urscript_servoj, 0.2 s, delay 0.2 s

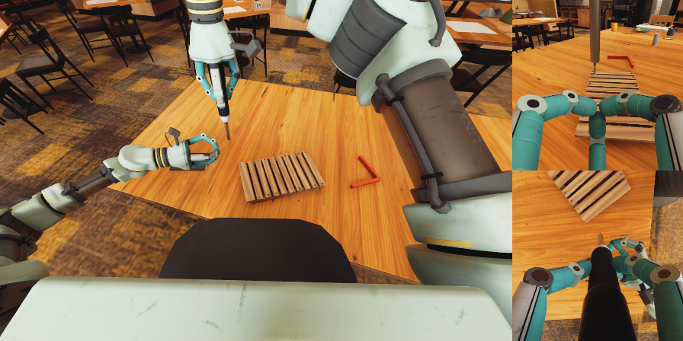R joints 111 -6 -83 63 -121 130 77, 495 99 355, 1 -1 -100, -62 79 -1, 21, tips 0 -15 146, 22 13 146, -13 9 146. L joints 36 60 -52 111 -47 33 -149, 474 132 180, 31 -94 -13, -79 -34 51, 5, tips 0 11 132, 9 -5 132, -9 -5 132. Torso joints 328. Base. Camera 99 5 592, 58 1 -81, 2 -100 0
servoj([1.9289, -0.1032, -1.4469, 1.0953, -2.1194, 2.2653, 1.3376]) # right
rq_move(217) # right
set_thumb([0.000, -0.015, 0.146]) # right
set_index([0.022, 0.013, 0.146]) # right
set_middle([-0.013, 0.009, 0.146]) # right
servoj([0.6281, 1.0474, -0.9140, 1.9388, -0.8210, 0.5837, -2.5942]) # left
rq_move(246) # left
set_thumb([0.000, 0.011, 0.132]) # left
set_index([0.009, -0.005, 0.132]) # left
set_middle([-0.009, -0.005, 0.132]) # left
set_torso([0.328])
set_base([0.000, 0.000, 0.0000])

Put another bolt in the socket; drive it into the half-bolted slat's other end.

servoj([1.8669, 0.0258, -1.5089, 1.1439, -2.0971, 2.1712, 1.0521]) # right
rq_move(243) # right
set_thumb([0.002, 0.002, 0.137]) # right
set_index([-0.005, -0.003, 0.130]) # right
set_middle([0.010, -0.001, 0.131]) # right
servoj([1.1912, 1.1270, -1.4464, 1.9650, -1.5136, 0.6053, -1.7187]) # left
rq_move(235) # left
set_thumb([0.000, 0.013, 0.133]) # left
set_index([0.012, -0.007, 0.132]) # left
set_middle([-0.012, -0.007, 0.133]) # left
set_base([0.000, 0.000, 0.0003])
